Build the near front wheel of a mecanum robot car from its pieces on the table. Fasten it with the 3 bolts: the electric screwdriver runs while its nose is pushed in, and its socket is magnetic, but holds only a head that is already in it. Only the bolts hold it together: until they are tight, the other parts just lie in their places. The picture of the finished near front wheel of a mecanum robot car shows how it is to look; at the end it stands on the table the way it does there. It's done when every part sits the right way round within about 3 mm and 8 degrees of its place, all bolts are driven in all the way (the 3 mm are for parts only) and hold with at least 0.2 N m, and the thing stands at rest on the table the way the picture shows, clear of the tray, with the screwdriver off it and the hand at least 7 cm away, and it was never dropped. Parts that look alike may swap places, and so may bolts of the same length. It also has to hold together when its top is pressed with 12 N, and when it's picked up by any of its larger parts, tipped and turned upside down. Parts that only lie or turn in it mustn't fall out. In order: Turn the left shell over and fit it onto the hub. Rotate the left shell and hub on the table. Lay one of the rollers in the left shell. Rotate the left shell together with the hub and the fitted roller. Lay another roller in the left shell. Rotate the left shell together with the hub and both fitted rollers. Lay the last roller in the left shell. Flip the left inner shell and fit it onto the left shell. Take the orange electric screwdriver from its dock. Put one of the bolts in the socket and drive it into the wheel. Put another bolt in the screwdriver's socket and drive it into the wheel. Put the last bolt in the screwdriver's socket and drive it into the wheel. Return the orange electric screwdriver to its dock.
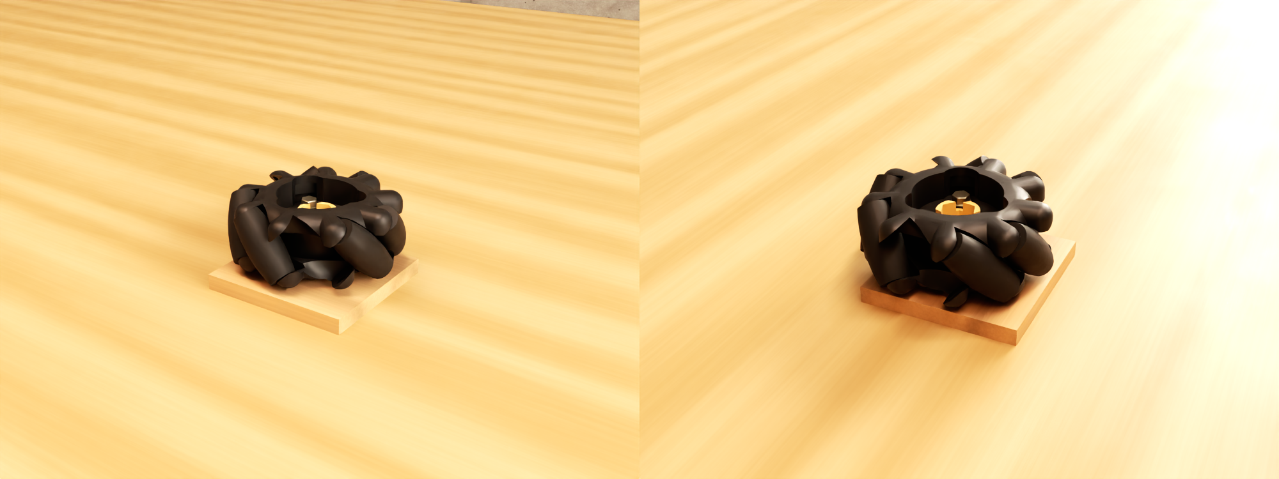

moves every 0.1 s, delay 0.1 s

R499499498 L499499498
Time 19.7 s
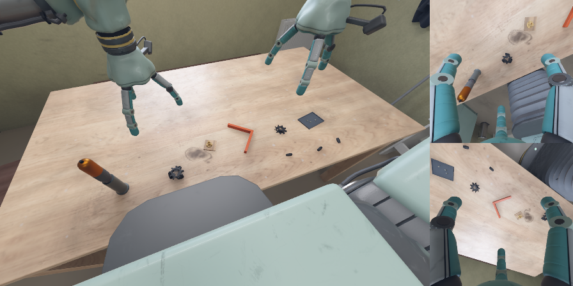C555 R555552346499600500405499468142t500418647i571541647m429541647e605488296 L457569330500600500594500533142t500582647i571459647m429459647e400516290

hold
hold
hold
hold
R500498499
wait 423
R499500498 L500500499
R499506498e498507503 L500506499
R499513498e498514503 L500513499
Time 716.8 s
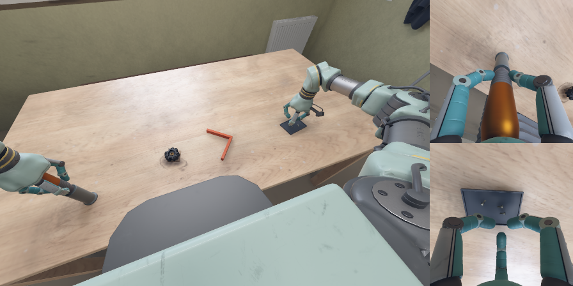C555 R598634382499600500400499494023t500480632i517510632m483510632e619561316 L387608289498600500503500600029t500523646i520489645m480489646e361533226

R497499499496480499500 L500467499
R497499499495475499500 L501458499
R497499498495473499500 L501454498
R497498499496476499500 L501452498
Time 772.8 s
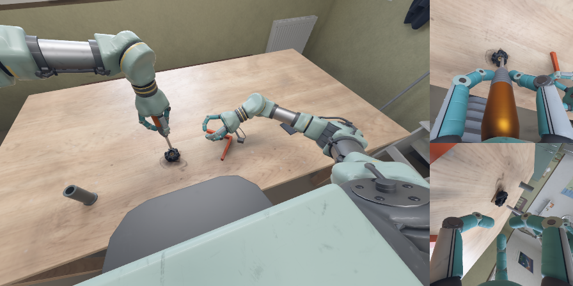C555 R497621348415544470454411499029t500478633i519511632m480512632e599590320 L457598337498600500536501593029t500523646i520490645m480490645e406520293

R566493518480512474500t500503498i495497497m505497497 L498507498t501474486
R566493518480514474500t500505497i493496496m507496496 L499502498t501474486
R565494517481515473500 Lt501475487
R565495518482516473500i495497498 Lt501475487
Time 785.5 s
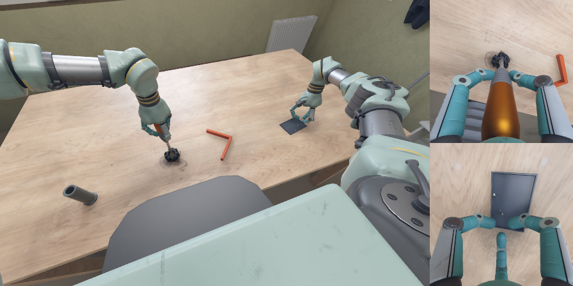C555 R611635383502598478494522597024t500480632i517510633m483510633e605561327 L456605337497600500536501593029t500523646i520490645m480489645e405525294

Lt502475487
Lt502474487
Lt502474486i473522479
Lt502474486
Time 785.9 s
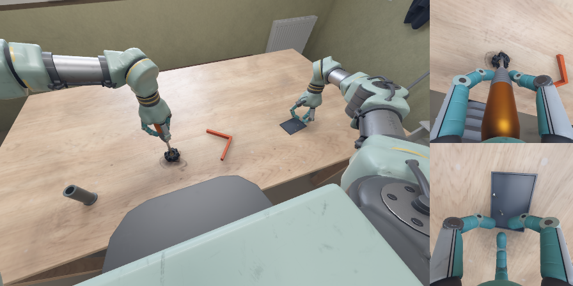C555 R611635383502598478494522597024t500480632i517510633m483510633e605561327 L456605337497600500536501593029t500523646i520490645m480489645e405525294

Lt502474487
L499504498t502475487i474521480
L499506498t502475487
L499508498t502474487
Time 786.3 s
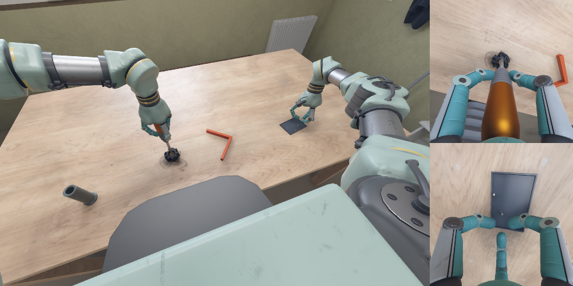C555 R611635383502598478494522597024t500480632i517510633m483510633e605561327 L456605337497600500536501593029t500523646i520490645m480489645e405525294

L499509498t502474486i473521479
L499510498t502474486i474521480
Lt502475487i475521481
L498510498t500474486i471515481m528516481
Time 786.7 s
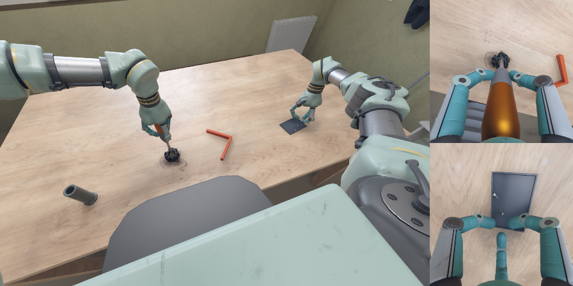C555 R611635383502598478494522597024t500480632i517510633m483510633e605561327 L456605337497600501536500593029t500522646i520490645m480489645e405526294

L498511498
hold
hold
Lt500475487
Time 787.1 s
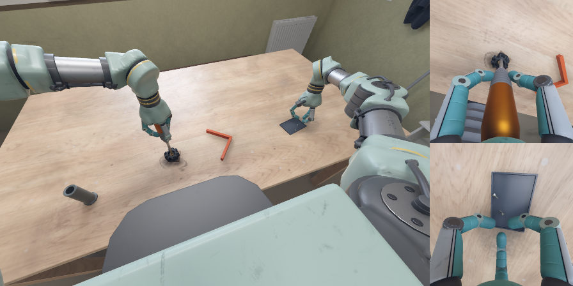C555 R611635383502598478494522597024t500480632i517510633m483510633e605561327 L456605338497600501536500593029t500522646i519488645m480489645e405526295

hold
hold
L498511497
hold
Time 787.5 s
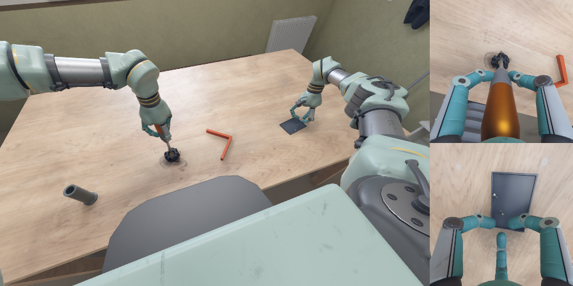C555 R611635383502598478494522597024t500480632i517510633m483510633e605561327 L456606338497600501536500593029t500522646i519488645m480489645e405526295

hold
L499511497
hold
hold
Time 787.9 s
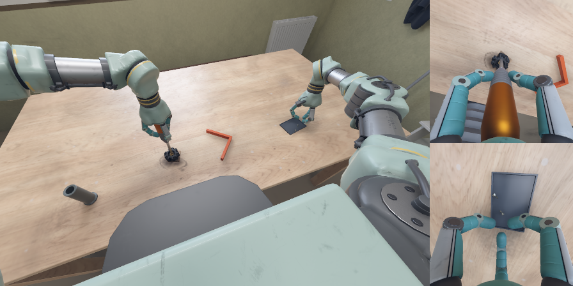C555 R611635383502598478494522597024t500480632i517510633m483510633e605561327 L456606338497600501536500593029t500522646i519488645m480489645e405526295

hold
L498511497
L499511497i476521482
L499511496499501500500
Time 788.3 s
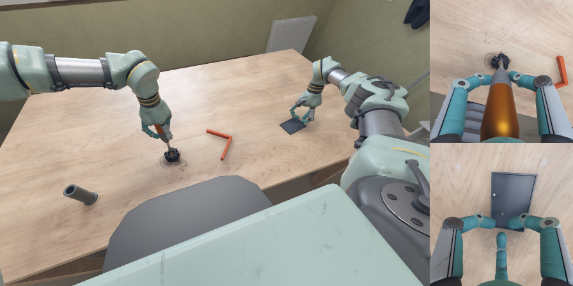C555 R611635383502598478494522597024t500480632i517510633m483510633e605561327 L456606338497600501535500594029t500521645i511480643m476499644e405526295

hold
hold
hold
Le499515503
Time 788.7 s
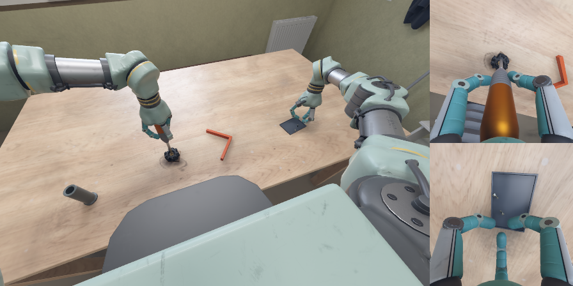C555 R611635383502598478494522597024t500480632i517510633m483510633e605561327 L456606338497600502536500593029t500521645i513481644m477497644e405526295

hold
Lt500482491i485520489m525504489
L498511496498500500500t500488495i492516494m518500494
L499511496497500500500t500492497i496514497m513497497
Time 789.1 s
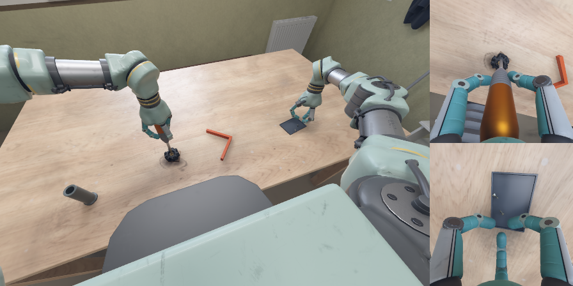C555 R611635383502598478494522597024t500480632i517510633m483510633e605561327 L456606338497600502536500593029t500521645i513481644m477497644e404528295

L498511496t500494498i498512498m510496498
Lt500496498i499509499m507496499
Lt500497499i500507500m504496500
Lt500497499i500506500m503495500
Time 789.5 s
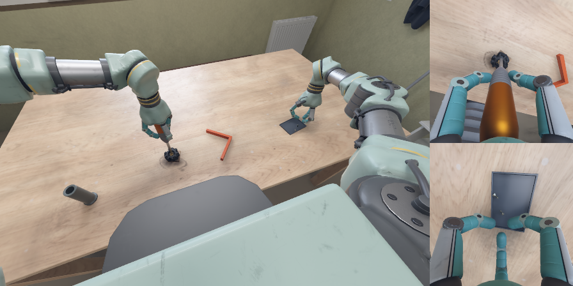C555 R611635383502598478494522597024t500480632i517510633m483510633e605561327 L456606338498600500536501593030t500522646i518483645m478494645e404528295

Lt500498499i501505500m502495500
Lt500498500i501504500
Lt500499500m501497500
Li501503500
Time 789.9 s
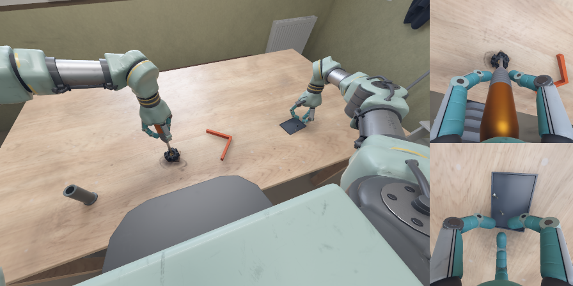C555 R611635383502598478494522597024t500480632i517510633m483510633e605561327 L456606338498600500536501593033t500523646i521485646m478489645e404528295

Lm500499501
hold
Lt500492497i492506496m508504497
Lt500483493i481512490m520511490
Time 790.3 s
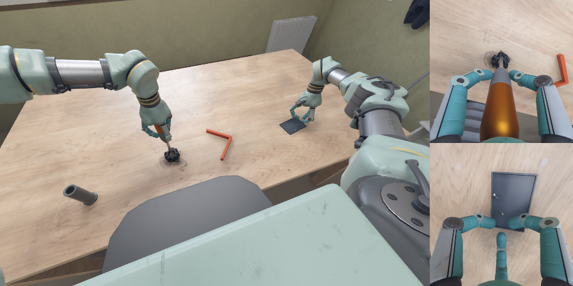C555 R611635383502598478494522597024t500480632i517510633m483510633e605561327 L456606338498600500536501593034t500524647i522486646m478488646e404528295

Lt500474487i471518481m529516481
Lt500474486i471518480m529516480
L498508497499499501500
L498504496499496501500m528516481
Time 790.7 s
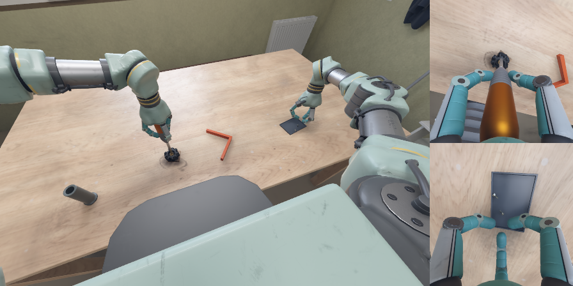C555 R611635383502598478494522597024t500480632i517510633m483510633e605561327 L456606338498600500536501593029t500522646i520487645m481489645e404528295

L498501496499494501500
L498499497499494501500i472518481
L498497497499495501500
L499497497499496501500
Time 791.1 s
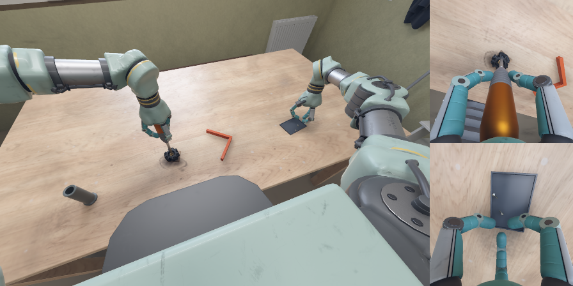C555 R611635383502598478494522597024t500480632i517510633m483510633e605561327 L456606337498600500532501595029t500522646i519487645m480490645e404528294

hold
hold
hold
hold
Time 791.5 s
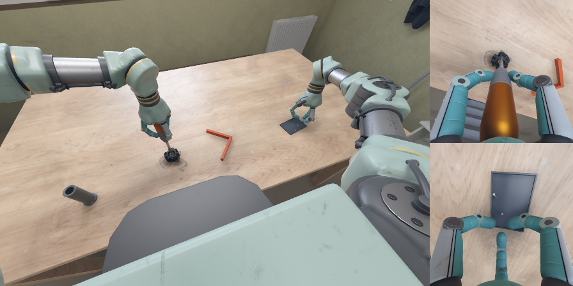C555 R611635383502598478494522597024t500480632i517510633m483510633e606561327 L456605337498600500528501596029t500522646i519487645m480490645e404527294

hold
hold
Lm529515481
hold
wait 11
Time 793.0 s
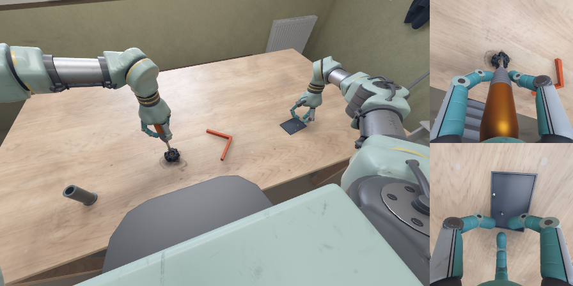C555 R611635383502598478494522597024t500480632i517510633m483510633e606561326 L456605337498600500528501596029t500522646i519487645m480490645e404527294

Li472519481
hold
hold
hold
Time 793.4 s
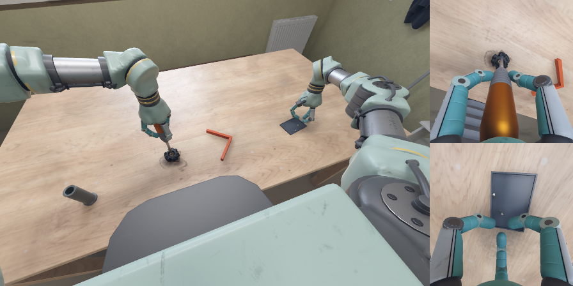C555 R611635383502598478494522597024t500480632i517510633m483510633e606561326 L456605337497600500528501596029t500522646i519487645m480490645e404527294

hold
hold
hold
hold
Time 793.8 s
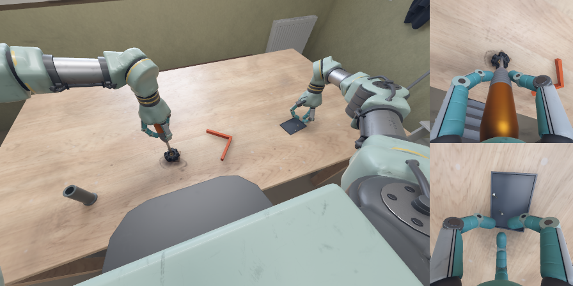C555 R611635383502598478494522597024t500480632i517510633m483510633e606561327 L456605337497600500528501596029t500522646i519487645m480490645e404527294

hold
hold
hold
hold
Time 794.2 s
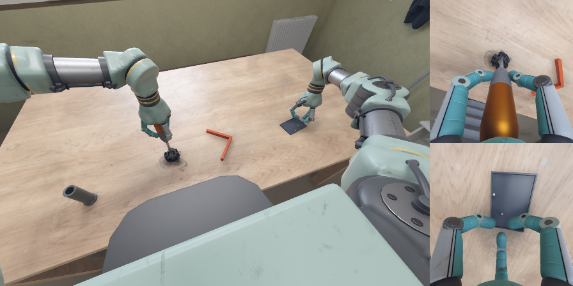C555 R611635383502598478494522597024t500480632i517510633m483510633e606561326 L456605337497600500528501596029t500522646i519487645m480490645e404527294

Lm529514481
hold
L498500494501499500500
L497499489506499499500
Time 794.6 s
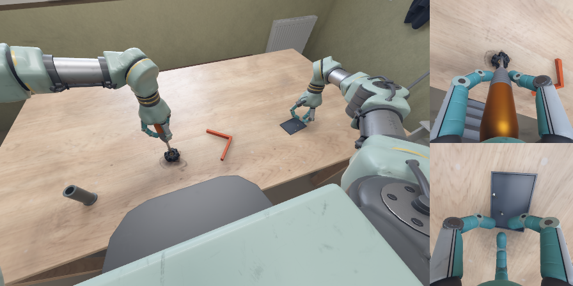C555 R611635383502598478494522597024t500480632i517510633m483510633e606561326 L456605337497600500528501596029t500522646i519487646m480490645e404527294

L496500483510500498500
L495500479513500498500
L495502478514500498500
L495503478515500498500
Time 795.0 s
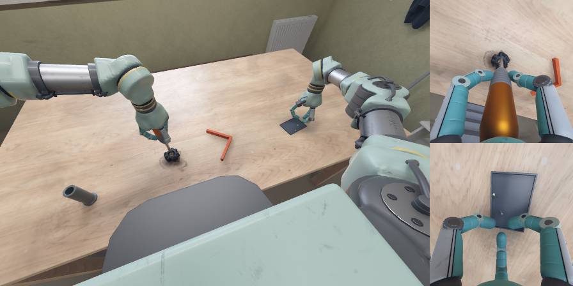C555 R611635383502598478494522597024t500480632i517510633m483510633e606561326 L455605333499600510528491596029t500522646i520487646m481489645e398527290

L496505479515500498500
L496506479515500498500
L495507480514499498500
L495508480514499497500
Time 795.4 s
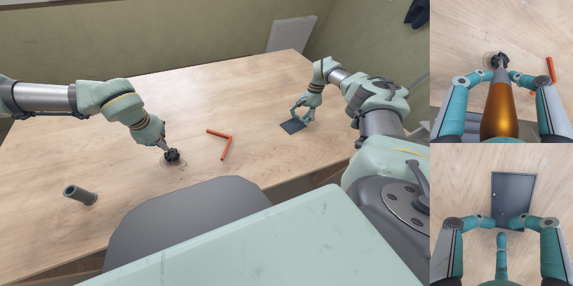C555 R611635383502598478494522597024t500480632i517510633m483510633e606561327 L454606328502596528528473592029t500522646i520487646m481489645e391529285

L496507483512499498500
L498504488508500499500
Li472519480
hold
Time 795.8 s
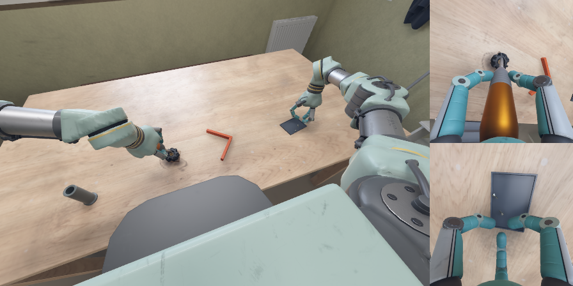C555 R611635383502598478494522597024t500480632i517510633m483510633e606561327 L454607323505591542526458587029t500522646i519487646m481489645e386532281

L499501498
Lm528515481
Le497516500
hold
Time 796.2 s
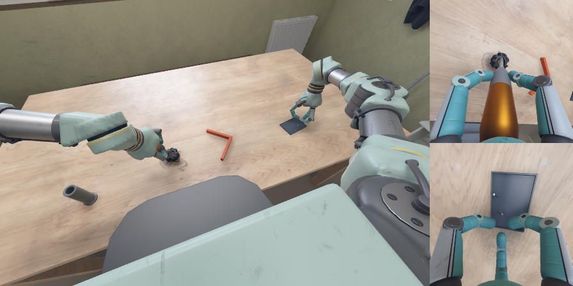C555 R611635383502598478494522597024t500480632i517510633m483510633e605561327 L454608323505590543527457587029t500522646i520487646m481489645e386533281

hold
L499501499
hold
hold
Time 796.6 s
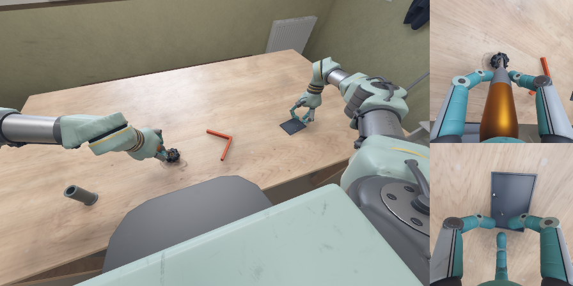C555 R611636383502598478494522597024t500480632i517510633m483510633e605561327 L454608323505590543527457586029t500522646i519487645m480490645e385537280

hold
hold
hold
hold
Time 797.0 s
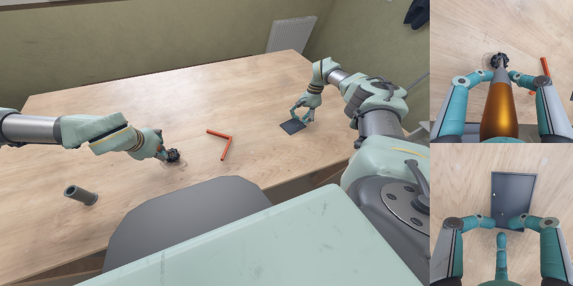C555 R611636383502598478494522597024t500480632i517510633m483510633e605561327 L454608323505590543527457586029t500522646i519487645m480490645e385537280

hold
hold
hold
hold
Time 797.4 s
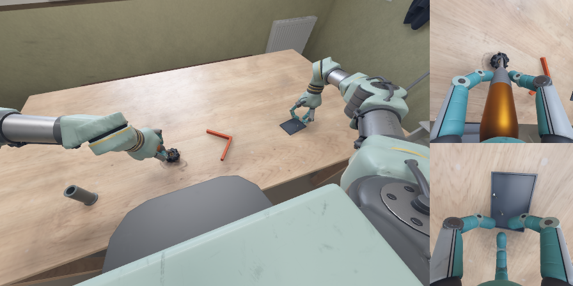C555 R611636383502598478494522597024t500480632i517510633m483510633e605561327 L454608323505590543527457586029t500522646i519487645m480490645e385537280

hold
hold
hold
hold
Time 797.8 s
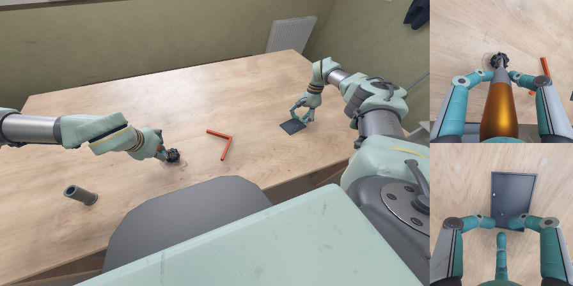C555 R611636383502598478494522597024t500480632i517510633m483510633e605561327 L454608323505590543527457586029t500522646i519487645m480490645e385537280

hold
hold
hold
hold
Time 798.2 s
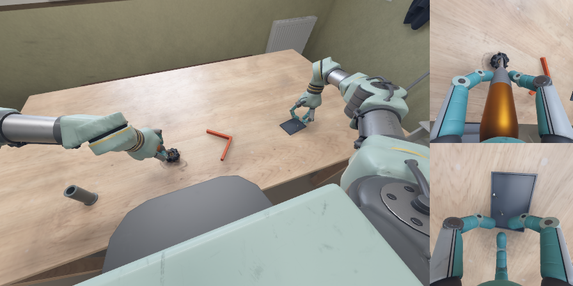C555 R611636383502598478494522597024t500480632i517510633m483510633e605561327 L454608323505590543527457586029t500522646i519487645m480490645e385537280

hold
hold
hold
hold
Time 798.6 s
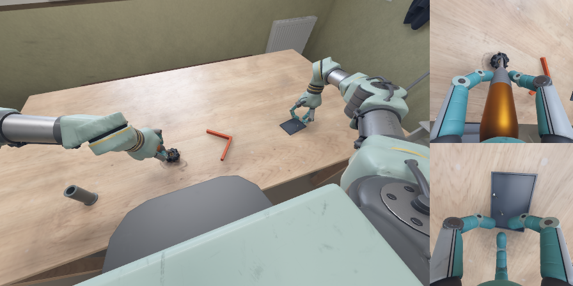C555 R611636383502598478494522597024t500480632i517510633m483510633e605561327 L454608323505590543527457586029t500522646i519487645m480490645e385537280

hold
hold
hold
Li472520480
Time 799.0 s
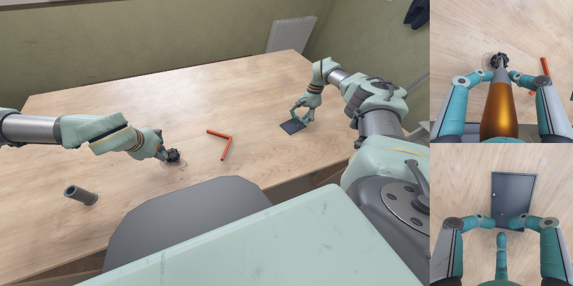C555 R611636383502598478494522597024t500480632i517510633m483510633e605561327 L454608323505590543527457586029t500522646i519487645m480490645e385537280

hold
hold
hold
hold
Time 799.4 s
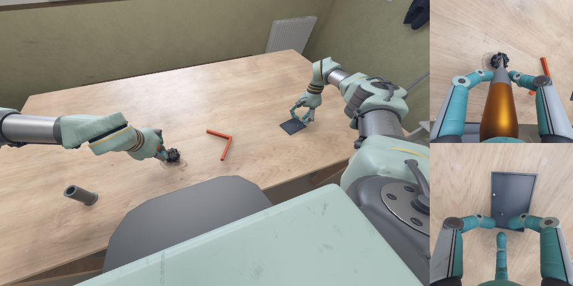C555 R611636383502598478494522597024t500480632i517510633m483510633e605561327 L454608323505590543527457586029t500522646i520487646m481490645e385537280

hold
hold
hold
hold
